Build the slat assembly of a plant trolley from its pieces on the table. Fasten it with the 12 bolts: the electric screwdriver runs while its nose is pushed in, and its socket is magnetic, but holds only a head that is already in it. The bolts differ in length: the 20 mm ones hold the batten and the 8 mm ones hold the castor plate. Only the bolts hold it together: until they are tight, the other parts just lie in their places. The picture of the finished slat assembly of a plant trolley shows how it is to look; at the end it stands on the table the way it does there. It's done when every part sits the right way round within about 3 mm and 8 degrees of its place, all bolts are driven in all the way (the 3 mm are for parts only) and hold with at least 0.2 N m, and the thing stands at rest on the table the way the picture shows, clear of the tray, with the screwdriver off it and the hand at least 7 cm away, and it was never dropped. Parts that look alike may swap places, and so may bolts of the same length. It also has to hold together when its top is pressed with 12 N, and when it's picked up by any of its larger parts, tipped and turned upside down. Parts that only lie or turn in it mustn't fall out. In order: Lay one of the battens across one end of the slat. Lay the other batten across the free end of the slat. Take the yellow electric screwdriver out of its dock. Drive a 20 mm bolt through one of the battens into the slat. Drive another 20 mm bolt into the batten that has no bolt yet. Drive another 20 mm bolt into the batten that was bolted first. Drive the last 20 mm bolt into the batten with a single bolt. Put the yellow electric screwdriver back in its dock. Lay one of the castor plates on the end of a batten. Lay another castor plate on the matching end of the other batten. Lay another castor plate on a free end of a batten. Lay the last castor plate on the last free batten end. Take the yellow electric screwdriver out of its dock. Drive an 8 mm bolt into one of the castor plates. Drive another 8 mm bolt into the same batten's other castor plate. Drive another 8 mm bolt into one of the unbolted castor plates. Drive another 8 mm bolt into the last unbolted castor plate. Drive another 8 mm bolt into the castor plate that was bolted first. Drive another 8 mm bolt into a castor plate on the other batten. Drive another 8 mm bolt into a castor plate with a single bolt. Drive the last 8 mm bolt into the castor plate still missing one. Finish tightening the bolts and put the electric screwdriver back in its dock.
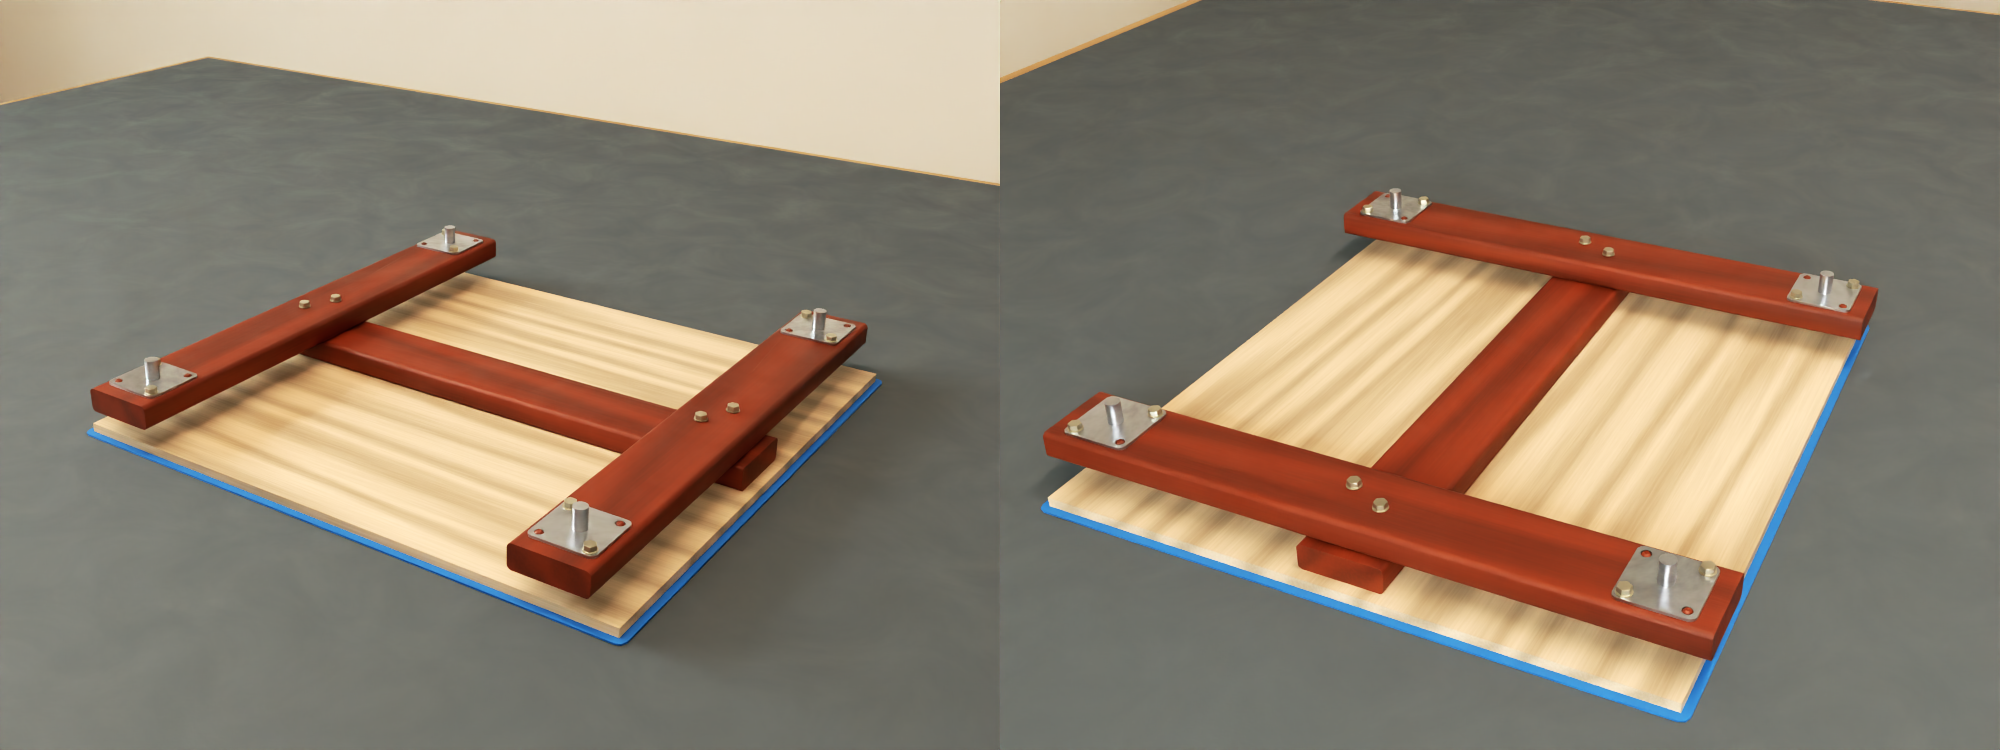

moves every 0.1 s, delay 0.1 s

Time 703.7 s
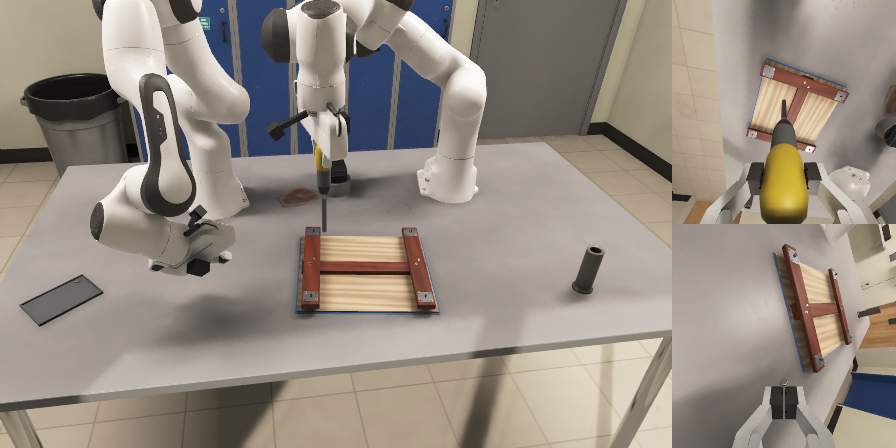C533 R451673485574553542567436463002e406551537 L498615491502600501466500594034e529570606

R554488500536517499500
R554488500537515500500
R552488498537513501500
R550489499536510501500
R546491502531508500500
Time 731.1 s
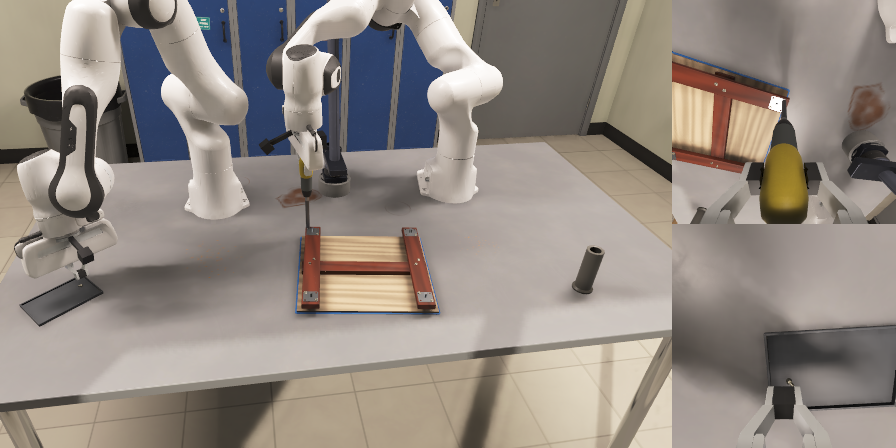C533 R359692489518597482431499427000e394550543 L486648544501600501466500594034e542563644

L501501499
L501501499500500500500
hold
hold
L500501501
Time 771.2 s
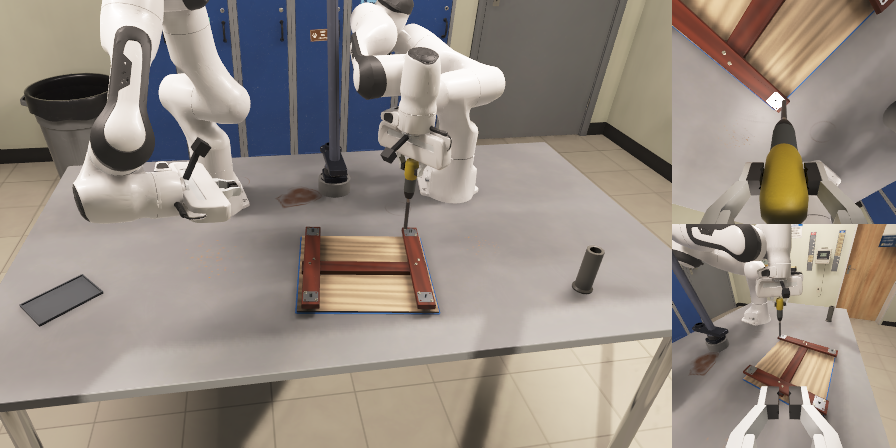C533 R455629486587514548548500413008e410543549 L552648545501600501430500571034e539587664

hold
hold
hold
L500501501
L500503501
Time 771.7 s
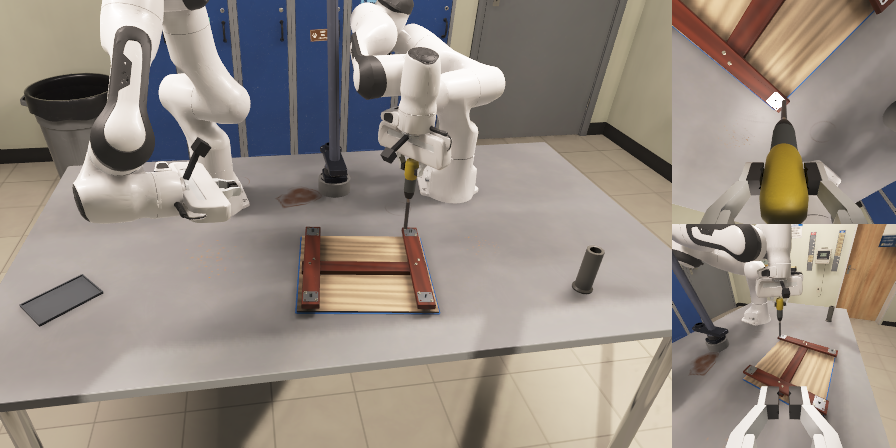C533 R455629486587514548548500413008e410543549 L552648545501600501430500571034e539587664

L500504501
L500504500
L500505500
hold
L501504501
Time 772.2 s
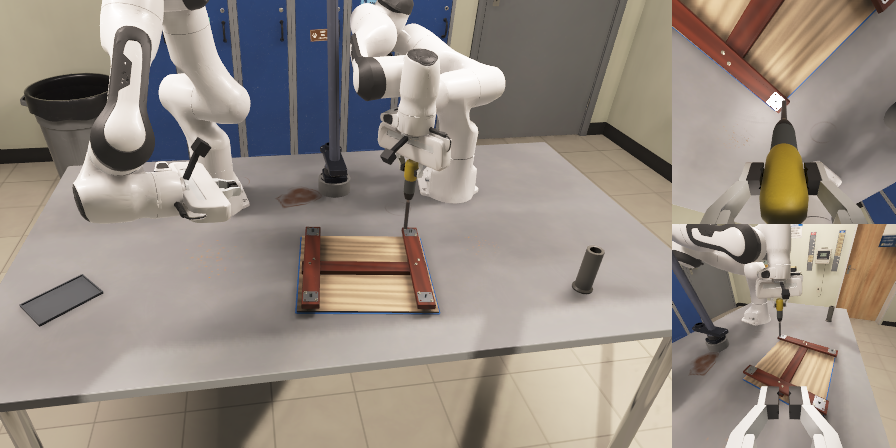C533 R455629486587514548548500413008e410543549 L552649545501600501430500571034e539587664

L501504501
hold
hold
L500504500
hold
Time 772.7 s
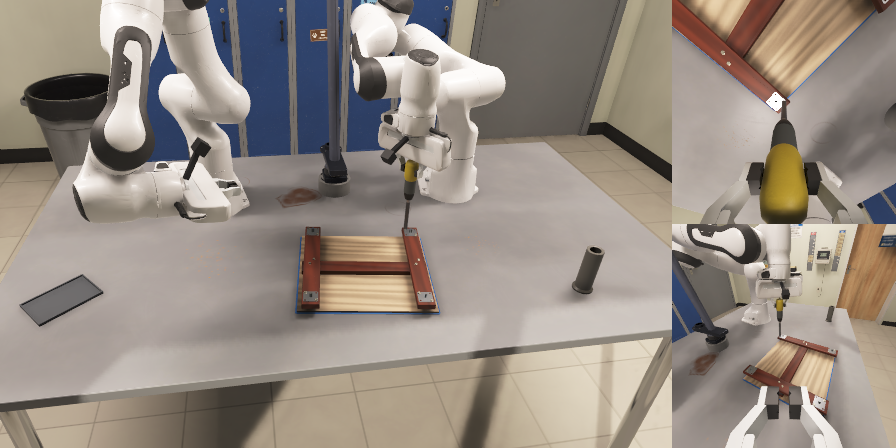C533 R455629486587514548548500413008e410543549 L552650545501600501430500571034e539587664

L500504501
L500504501
hold
hold
hold
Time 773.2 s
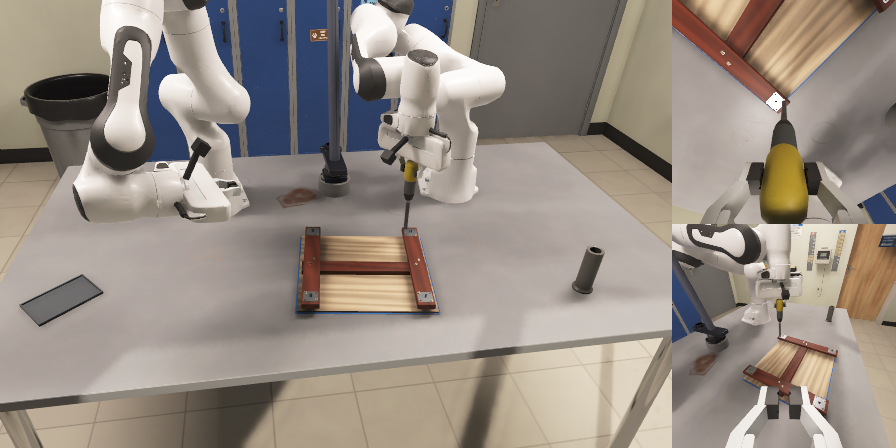C533 R455629486587514548548500413008e410543549 L552650545501600501430500571034e539587664

L500504501
hold
L500504500
hold
hold
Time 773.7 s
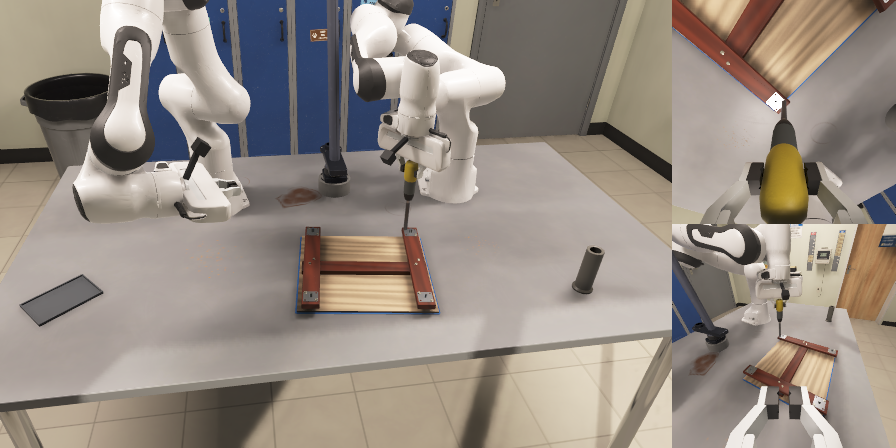C533 R455629486587514548548500413008e410543549 L552650545501600501430500571034e539587664

L500504501
hold
hold
hold
hold
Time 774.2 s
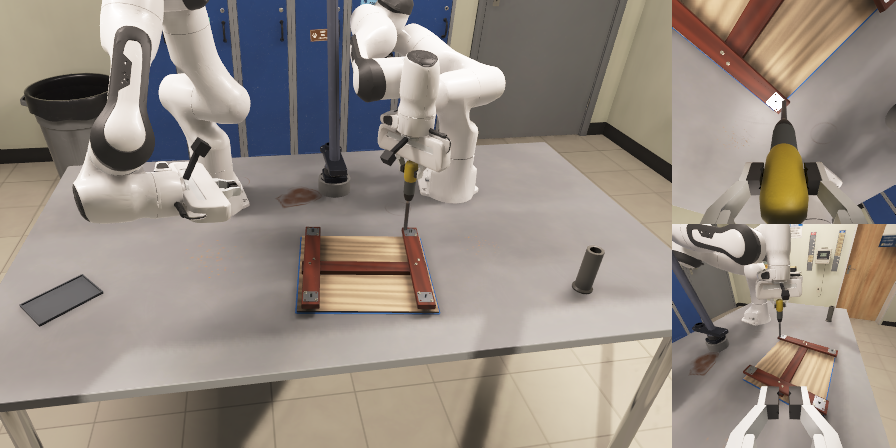C533 R455629486587514548548500413008e410543549 L552650545501600501430500571034e539587664

hold
hold
hold
hold
hold
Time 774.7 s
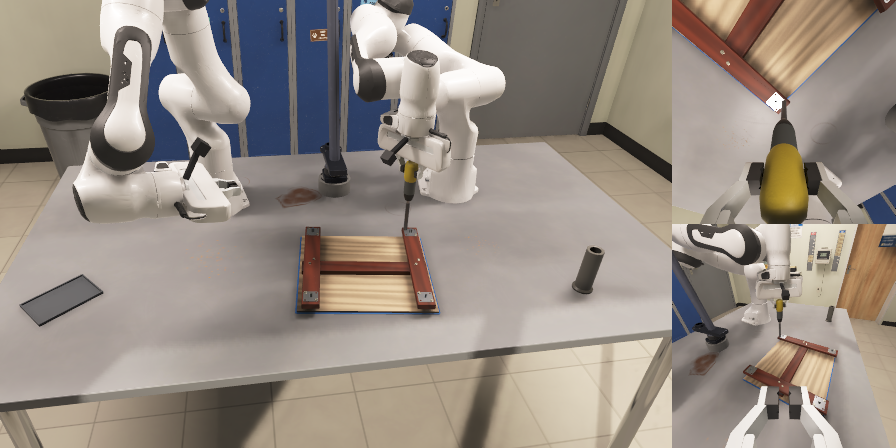C533 R455629486587514548548500413008e410543549 L552650545501600501430500571034e539587664

hold
hold
hold
hold
L500501500
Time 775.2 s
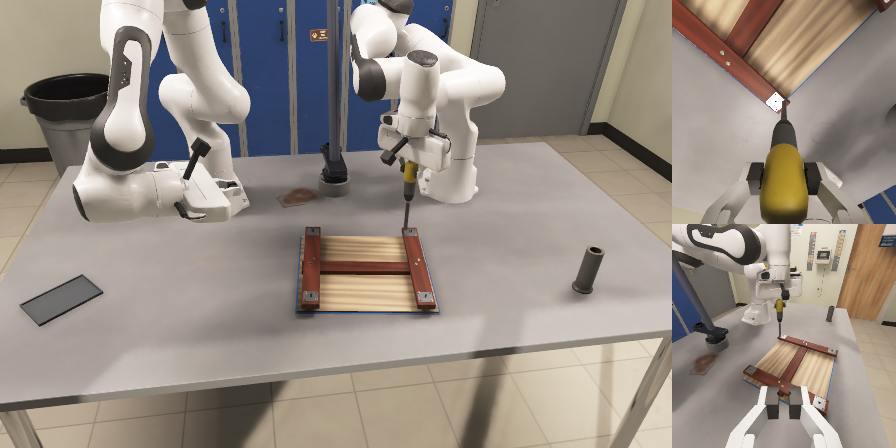C533 R455629486587514548548500413008e410543549 L552650545501600501430500571034e539587664

L501497499
L501497499
hold
hold
hold
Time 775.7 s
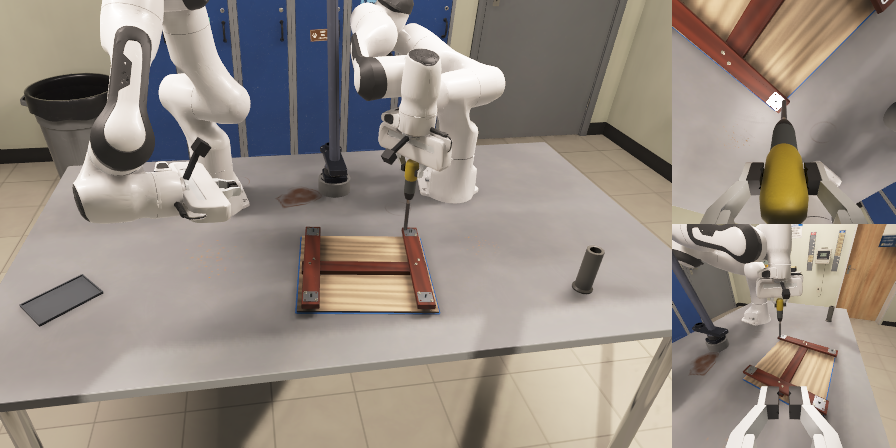C533 R455629486587514548548500413008e410543549 L552649545500600501430499571034e539586664

hold
hold
hold
hold
hold
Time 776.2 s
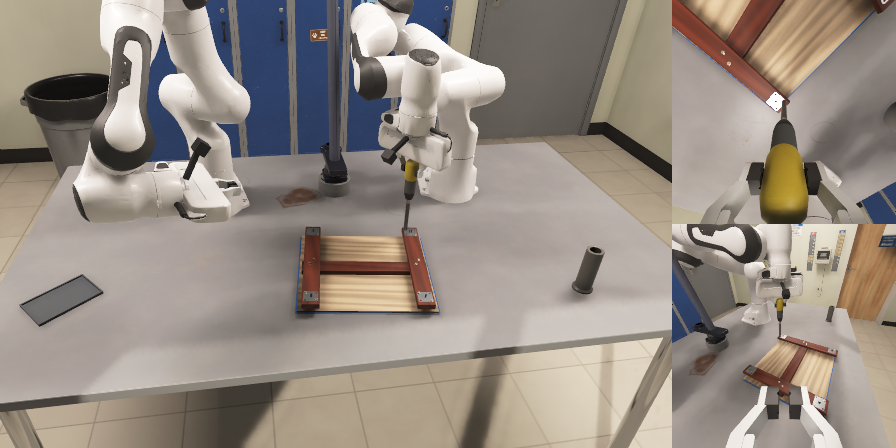C533 R455629486587514548548500413008e410543549 L552649545500600501430499571034e539586664

hold
hold
hold
hold
hold
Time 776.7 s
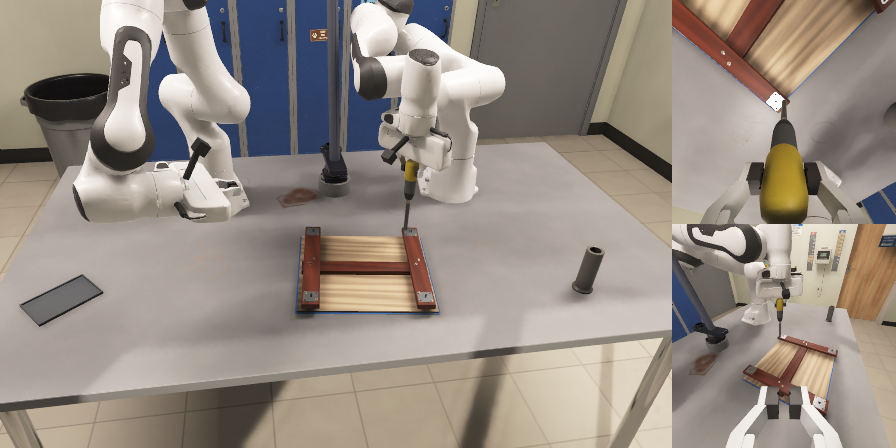C533 R455629486587514548548500413008e410543549 L552649545500600501430499571034e539586664

hold
hold
hold
hold
hold
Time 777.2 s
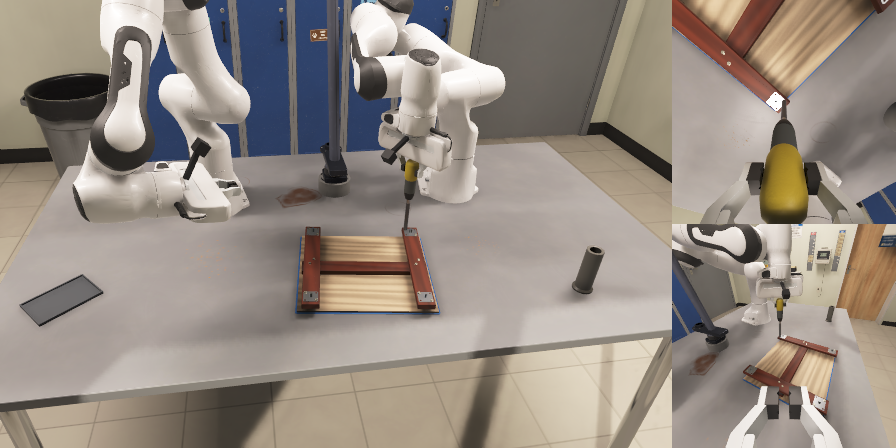C533 R455629486587514548548500413008e410543549 L552649545500600501430499571034e539586664

hold
hold
hold
hold
hold
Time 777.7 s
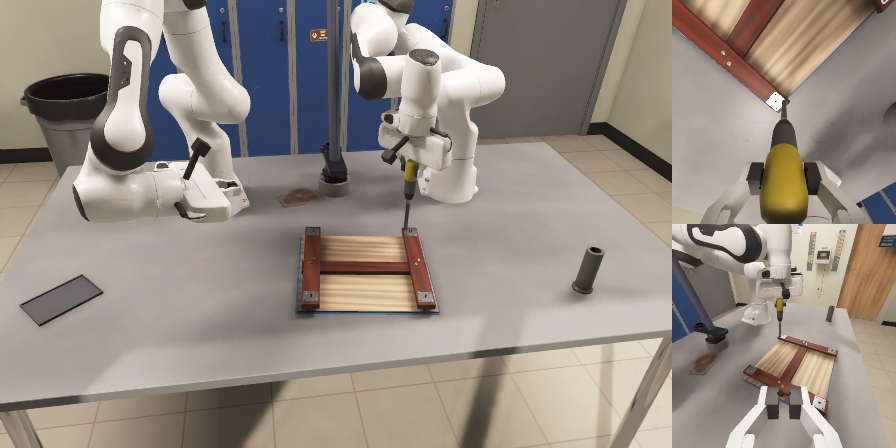C533 R455629486587514548548500413008e410543549 L552649545500600501430499571034e539586664

hold
hold
hold
hold
hold
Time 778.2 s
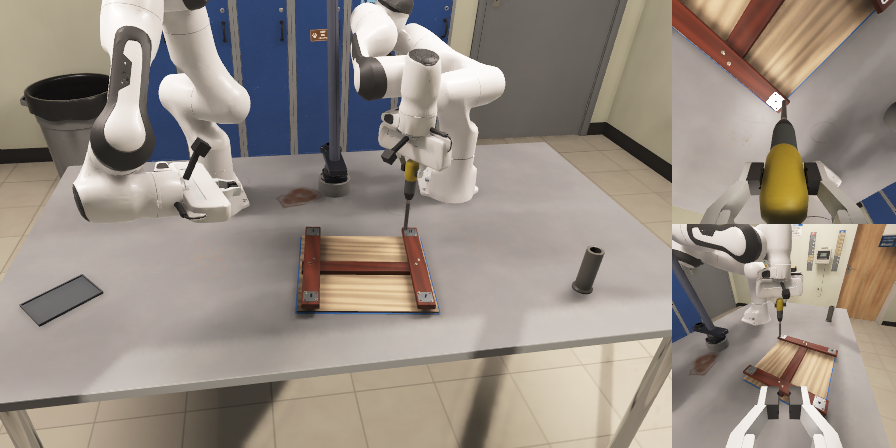C533 R455629486587514548548500413008e410543549 L552649545500600501430499571034e539586664

hold
hold
hold
hold
hold
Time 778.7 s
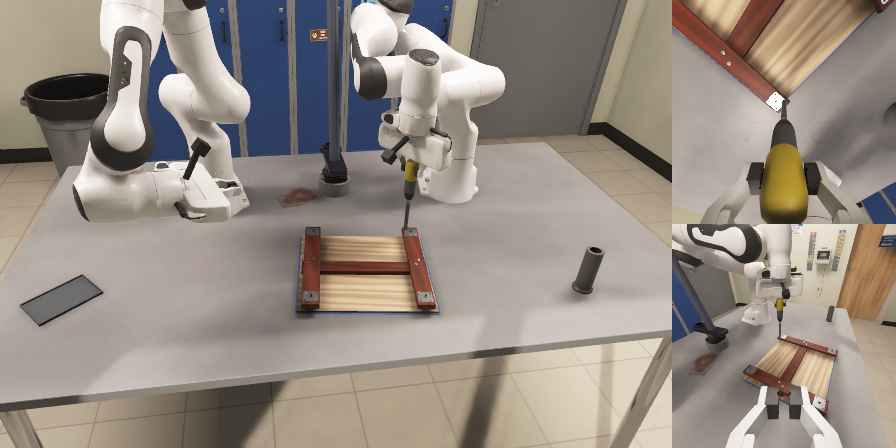C533 R455629486587514548548500413008e410543549 L552649545500600501430499571034e539586664

hold
hold
hold
hold
hold
